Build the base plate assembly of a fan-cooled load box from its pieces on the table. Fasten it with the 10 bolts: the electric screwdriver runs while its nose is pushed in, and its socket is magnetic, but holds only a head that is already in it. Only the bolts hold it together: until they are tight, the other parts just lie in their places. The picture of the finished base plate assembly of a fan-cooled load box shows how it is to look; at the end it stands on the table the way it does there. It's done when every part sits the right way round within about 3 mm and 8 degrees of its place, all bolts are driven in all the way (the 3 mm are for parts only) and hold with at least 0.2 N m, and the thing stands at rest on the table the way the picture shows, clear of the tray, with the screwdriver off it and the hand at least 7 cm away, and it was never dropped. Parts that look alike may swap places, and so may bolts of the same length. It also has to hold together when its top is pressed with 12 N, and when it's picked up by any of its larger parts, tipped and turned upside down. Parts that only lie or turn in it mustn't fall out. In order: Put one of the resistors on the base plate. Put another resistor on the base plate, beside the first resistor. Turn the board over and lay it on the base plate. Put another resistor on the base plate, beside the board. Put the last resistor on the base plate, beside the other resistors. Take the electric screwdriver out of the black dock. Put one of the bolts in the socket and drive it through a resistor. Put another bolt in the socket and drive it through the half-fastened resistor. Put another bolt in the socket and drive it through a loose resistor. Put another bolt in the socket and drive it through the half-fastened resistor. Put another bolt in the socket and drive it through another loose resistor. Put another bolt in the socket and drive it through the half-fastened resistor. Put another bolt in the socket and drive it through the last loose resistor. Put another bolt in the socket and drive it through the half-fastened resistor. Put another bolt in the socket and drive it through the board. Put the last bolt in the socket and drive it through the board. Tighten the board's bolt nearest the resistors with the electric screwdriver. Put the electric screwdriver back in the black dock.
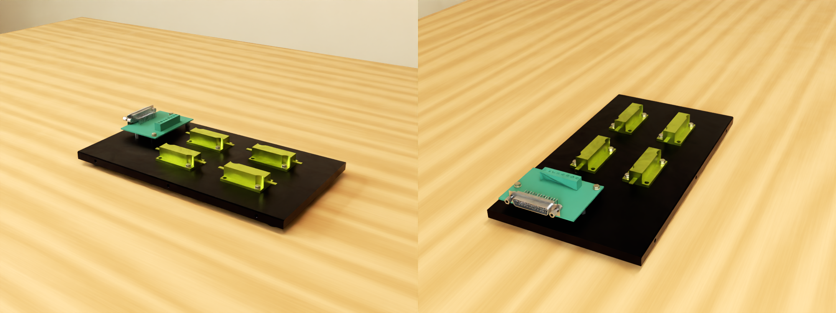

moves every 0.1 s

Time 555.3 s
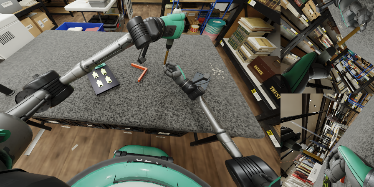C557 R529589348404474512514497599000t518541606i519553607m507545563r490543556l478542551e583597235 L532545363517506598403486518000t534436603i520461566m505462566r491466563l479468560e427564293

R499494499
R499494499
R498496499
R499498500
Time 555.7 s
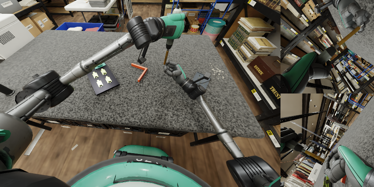C557 R529587348404475512514497599000t518541606i519553607m507545563r490543556l478542551e584597235 L532545363517506598403486518000t534436603i520461566m505462566r491466563l479468560e427564293

R499498500
hold
hold
hold
hold
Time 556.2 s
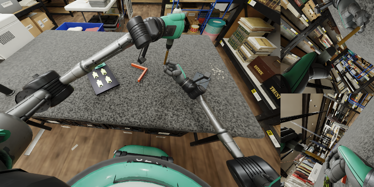C557 R529587348404475512514497599000t518541606i519553607m507545563r490543556l478542551e584597235 L532545363517506598403486518000t534436603i520461566m505462566r491466563l479468560e427564294

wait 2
R501499500
R501499501 Lm501493492
hold
R499500499500501500500
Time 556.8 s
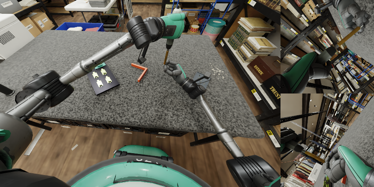C557 R529587348404474512514497599000t518541606i519553607m507545563r490543556l478542551e584597235 L532545363517506598403486518000t534436603i520461566m506462566r491466562l479468560e427564294

R499500498500502500500 Lm500493492r500493491
R500500497500503500500
R501499498500503500500 Ll499493488
R501499499500503500500
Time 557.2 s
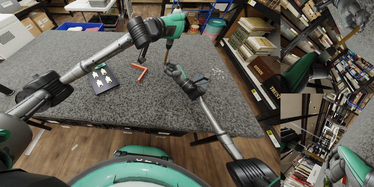C557 R529587347405475516517497599000t518541606i519553607m507545563r490543556l478542551e583597233 L532545363517506598403486518000t534436603i520461566m506462566r491466562l479468560e427564293

R501499500500503500500
R501499501
R500499501500502500500 Lm499493492
R499499501500503500500
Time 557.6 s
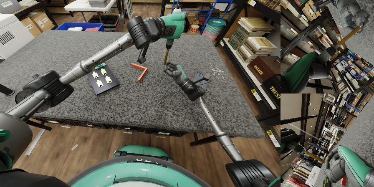C557 R529587348405475519520497598000t518541606i519553607m507545563r490543556l478542551e583598233 L532545363517506598403486518000t534436603i520461566m506462566r491466562l479468560e427564293

R499499500500503500500
R499498499500502500500 Lr499493491
R499499499500502500500
R499500499500503500500
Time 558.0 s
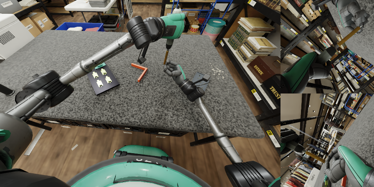C557 R529587348406475522524497597000t518541606i519553608m507545563r490543556l478542551e582598231 L532545363517506598403485518000t534436603i520461566m505462566r491466562l479468560e427564294

R499500499500503500500i501496497
R500500499500502500500
R501499499500502500500 Ll500492489
Re502500499 Lm500493492
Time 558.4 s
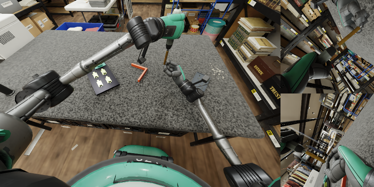C557 R529587348407475525527497596000t518541606i519553607m507545563r490543556l478542551e581599230 L532545363517506598403485518000t534436603i520461566m505462566r491466562l479468560e427564294

R500500500
R500502500 Li500492492
hold
R500502499
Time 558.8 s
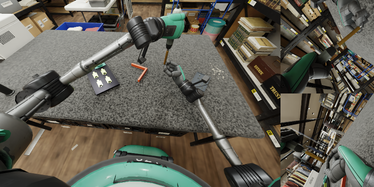C557 R529587348407475526528497596000t518541606i519553607m507545563r490543556l478542551e581599230 L532545363517506598403486518000t534436603i520461566m505462566r491466562l479468560e427564293

hold
hold
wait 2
Li501492491
hold
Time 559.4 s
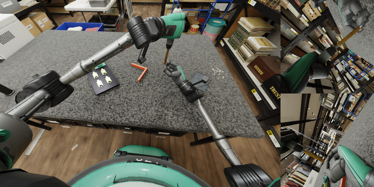C557 R529587348407475526527497596000t518541606i519553607m507545563r490543556l478542551e581599230 L532545363517506598403486518000t534436603i520461566m505462566r491466562l479468560e427564293

Ll499493489
hold
L500499500500500501500
hold
hold
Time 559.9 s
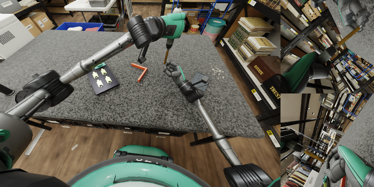C557 R529587348407475526527497596000t518541606i519553607m507545563r490543556l478542551e581599230 L533545363517506598403485518000t534436603i520461566m505462566r491466562l478468560e427563294

hold
hold
Li502492491
hold
Lm501493492
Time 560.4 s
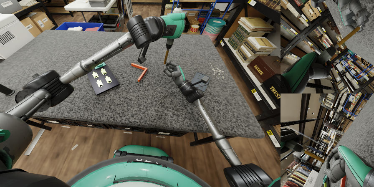C557 R529587348407475526527497596000t518541606i519553607m507545563r490543556l478542551e581599230 L533545363517506598403485518000t535436603i521461566m505462566r491466562l478468560e427563294

hold
Ll500492488
hold
Li500492492
Lm499493493
hold
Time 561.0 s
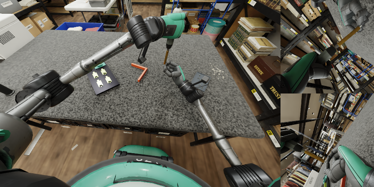C557 R529587348407475526527497596000t518541606i519553607m507545563r490543556l478542551e581599230 L533545363517506598403485518000t535436603i520461566m506462566r491466562l479468560e427563294

hold
hold
Li501492491r499493491
hold
Lm500493492
hold
hold
hold
Ll499493489
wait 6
Ri501496498
hold
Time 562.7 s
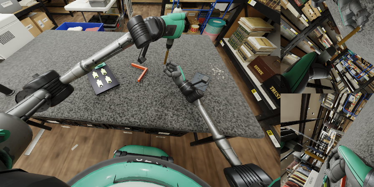C557 R529587348407475526527497596000t518541606i519553607m507545563r490543556l478542551e581599230 L533545363517506598403485518000t534436603i520461566m505462566r490466562l478468560e427563294

Ll500492488
Rt500502499i500498499
Rt500501500i499500500
Rt500499500i500501500
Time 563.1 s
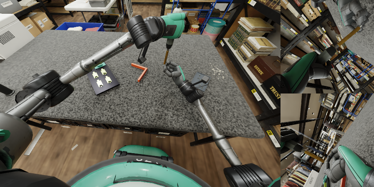C557 R529587348407475526527497596000t518541606i519554608m507545563r490543556l478542551e581599230 L533545363517506598403485518000t534436603i520461566m505462566r490466562l479468560e427563294

Rt500498500i500502500
Rt500497500i500502500
Rm500500501r500500501l500500501 L500499499
Rt500498500i499502500m500499505r500499502l501498503
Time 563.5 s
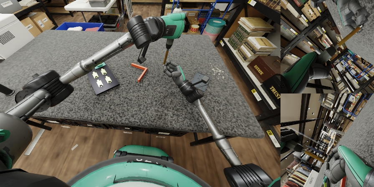C557 R529587348407475526527497596000t518538606i519556608m507545563r490543557l478542552e581599230 L532545363517506598403485518000t534436603i520461566m505462566r490466562l479468560e427563294

Rm500500506r500498506l501497504
Rt500496500i499504500m500500506r500499504l500499504
R500500499m500500504l500500503
R502500499r500500502l500500503 L499498499
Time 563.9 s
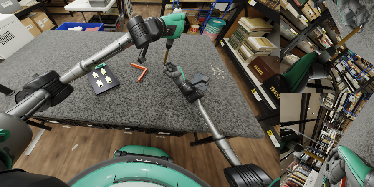C557 R529587348407475526527497596002t517535606i518560608m507544570r490541561l478540556e581599230 L532545363517506598403485518000t534436603i520461566m505462566r490466562l479468560e427563294

R506500497m500500502l500500502 L497496499
R513502496m500500502r500500502l500500502 L491494498
R520504495500499498500r500500502 L483492498
R526505495501498493500m500500502r500500502 L472492498499498500500
